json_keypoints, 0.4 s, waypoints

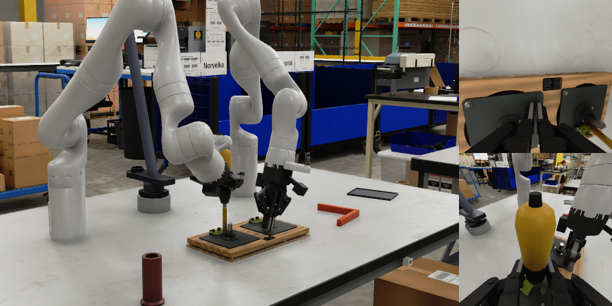R 394 -93 921, -44 76 -47, 87 50 0, 30. L 439 26 812, 0 -26 -97, 0 -97 26, 4. Camera 1469 -1156 1275, -69 70 -18, 71 71 1
{"right": {"points": [447.0, -184.1, 978.4, 372.6, -105.1, 921.4, 416.2, -80.0, 921.5]}, "left": {"points": [438.3, 57.4, 927.9, 438.8, 14.7, 815.1, 438.9, 37.6, 808.9]}}

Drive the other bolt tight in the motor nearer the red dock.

{"right": {"points": [445.9, -184.4, 977.2, 384.6, -97.9, 920.1, 402.0, -87.9, 920.1]}, "left": {"points": [436.7, 57.4, 922.1, 436.9, 13.4, 809.7, 436.9, 39.7, 802.7]}}
